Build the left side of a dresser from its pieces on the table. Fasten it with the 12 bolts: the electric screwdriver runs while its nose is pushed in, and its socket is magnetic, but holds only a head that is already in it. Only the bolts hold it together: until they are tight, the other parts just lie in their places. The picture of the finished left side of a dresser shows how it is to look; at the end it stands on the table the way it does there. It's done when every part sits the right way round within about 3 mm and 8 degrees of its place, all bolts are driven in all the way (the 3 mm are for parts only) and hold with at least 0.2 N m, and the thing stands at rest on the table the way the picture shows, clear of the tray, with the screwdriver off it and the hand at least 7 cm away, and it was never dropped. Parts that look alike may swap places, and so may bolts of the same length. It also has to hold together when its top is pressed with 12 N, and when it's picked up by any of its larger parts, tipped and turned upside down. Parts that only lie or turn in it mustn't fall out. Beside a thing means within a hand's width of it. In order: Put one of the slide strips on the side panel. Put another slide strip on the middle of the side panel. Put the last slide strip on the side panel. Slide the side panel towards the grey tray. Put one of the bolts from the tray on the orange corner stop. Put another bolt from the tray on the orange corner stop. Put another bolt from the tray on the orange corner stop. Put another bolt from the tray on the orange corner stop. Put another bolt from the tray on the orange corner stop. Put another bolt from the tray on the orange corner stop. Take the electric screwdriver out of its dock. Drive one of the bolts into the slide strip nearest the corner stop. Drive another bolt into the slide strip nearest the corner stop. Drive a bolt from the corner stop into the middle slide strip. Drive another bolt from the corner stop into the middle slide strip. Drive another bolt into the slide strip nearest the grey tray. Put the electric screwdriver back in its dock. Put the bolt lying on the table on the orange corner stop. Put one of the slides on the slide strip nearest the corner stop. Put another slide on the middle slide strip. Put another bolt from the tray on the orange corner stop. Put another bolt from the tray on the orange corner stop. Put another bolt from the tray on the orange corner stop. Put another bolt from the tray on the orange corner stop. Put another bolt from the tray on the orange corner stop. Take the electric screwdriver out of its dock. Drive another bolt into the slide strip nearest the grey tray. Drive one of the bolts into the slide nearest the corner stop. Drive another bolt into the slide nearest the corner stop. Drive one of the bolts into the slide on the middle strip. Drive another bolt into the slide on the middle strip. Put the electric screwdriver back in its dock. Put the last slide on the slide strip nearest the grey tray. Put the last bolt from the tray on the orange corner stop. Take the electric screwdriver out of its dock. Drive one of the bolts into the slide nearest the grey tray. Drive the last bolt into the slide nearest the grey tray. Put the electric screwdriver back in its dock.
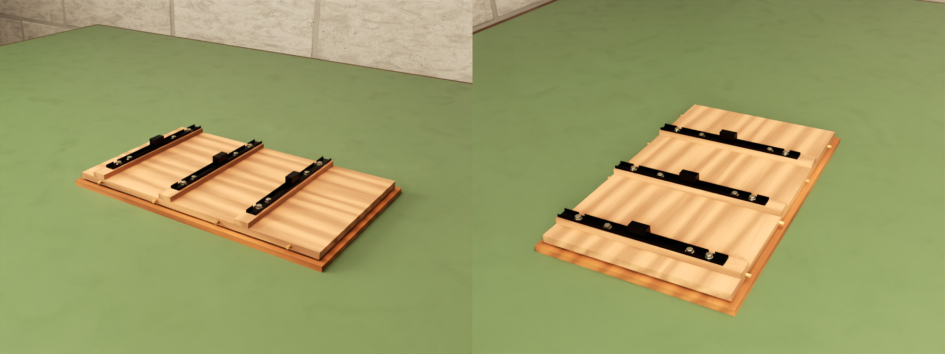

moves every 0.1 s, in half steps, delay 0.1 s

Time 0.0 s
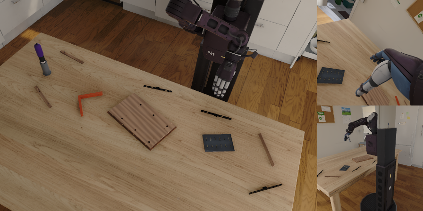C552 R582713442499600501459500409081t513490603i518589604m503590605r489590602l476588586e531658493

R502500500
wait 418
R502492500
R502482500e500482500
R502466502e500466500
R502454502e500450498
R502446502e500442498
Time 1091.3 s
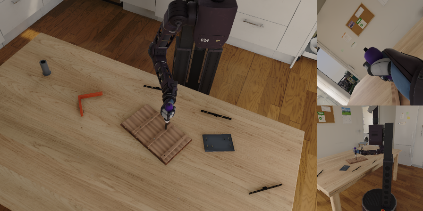C552 R535757433555491417417490445000t531555585i516528561m505527561r493524557l481527549e515758545

hold
R502506500
hold
hold
R502504498
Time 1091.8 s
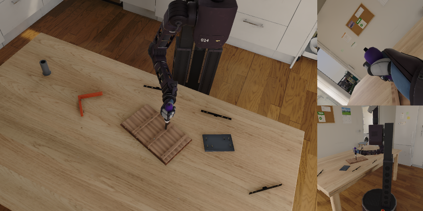C552 R535757433555491417417490445000t531555585i516528561m505527561r493524557l481527549e515758545

Rt498506497
R502506498
hold
hold
hold
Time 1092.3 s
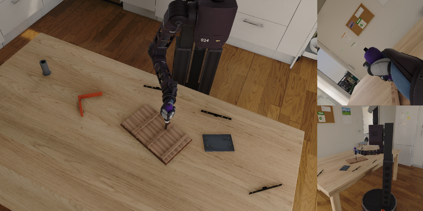C552 R535757433555491417417490446000t531555586i516528561m505527561r493524557l481527549e514758545

Rm499511486l501508494
hold
hold
R502506498i501510483
hold
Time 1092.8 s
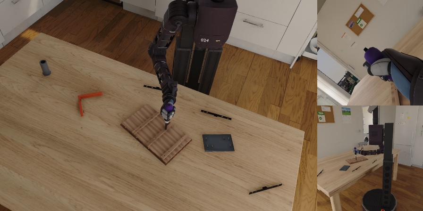C552 R535758433555491417417490445000t531555586i516528561m504527561r493524557l481527549e514758545

hold
Rt497506496m500511486
R502506498
hold
hold
Rm501511485
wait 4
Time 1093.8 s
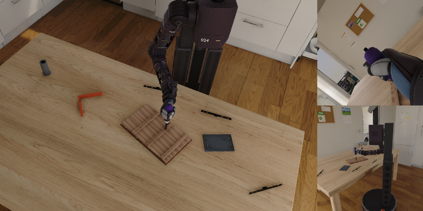C552 R535758433555491417417490446000t531555585i516528561m505527561r493524557l481527549e514758545

hold
Rt498505497i502510484m500511485
hold
Rl502508493
Re559510513
Rr498512490
Rl501508494
Rl500509493
hold
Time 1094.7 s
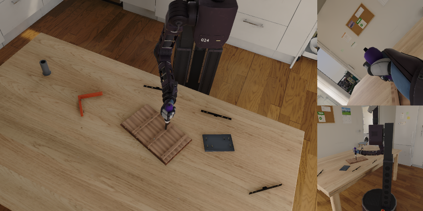C552 R535758433555491417417490445000t531555585i516528561m505527561r492524557l481527549e523759546

Ri502510483
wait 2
Rr499512490
hold
Rt497505498
Rm499511485
hold
R512504505496500504500
R529500518487500517500m500511485
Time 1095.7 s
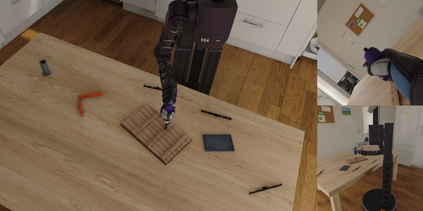C552 R535758433555491417417490445000t531554586i516528561m504527561r493524557l481527549e523759547

R544500531478500528500
R553506536473500534500t498505496l501509492
R553510536473498534500
R553514536473498534500
R544512529478498528500r499512489
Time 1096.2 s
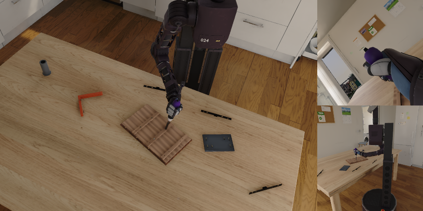C552 R544758440557491418422464449000t531555586i516528561m504527561r493524557l481527549e517758547

R527502516489500517500
R512492505
R502484500500500500500m501511485
R500486498i501510484
R500490498
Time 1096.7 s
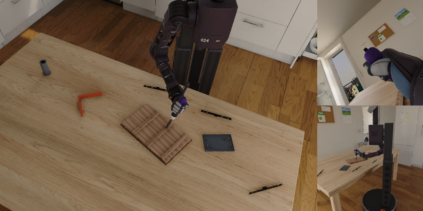C552 R550758444559490420427450453000t531555585i516528561m504527561r493524557l481527549e517758546

Rr499512490
hold
hold
hold
R502500500500500502500
Rm500511485
hold
Ri502510484
Rt498505497
hold
hold
hold
hold
hold
hold
Rt497506497
hold
hold
hold
hold
hold
hold
hold
hold
Rt498506497
Rr498512490
hold
hold
hold
Rt498506496
hold
Rr499512490
hold
hold
hold
hold
hold
hold
Rt497506496
hold
hold
hold
hold
hold
hold
hold
hold
hold
Rr499512490
hold
hold
hold
hold
hold
hold
Rt498505497
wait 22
Rr499513491
hold
Ri501510484
hold
hold
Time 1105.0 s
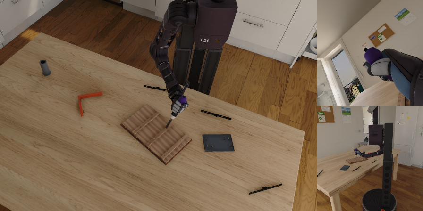C552 R549757444559490420427450453000t531555585i516528561m505527561r493524557l481527549e516758547

Rr499512490
hold
R502494498
R502486498
R502476500
R502472500
R502470500i502510484
R502474500
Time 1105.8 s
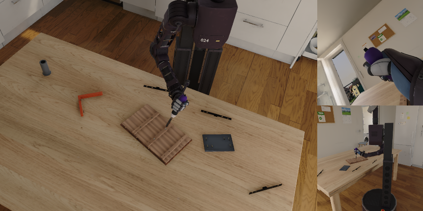C552 R549754444559490420427450453000t531555585i516528561m505527561r493524557l481527549e517758548

R502482500
hold
hold
hold
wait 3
R502494500t497505497
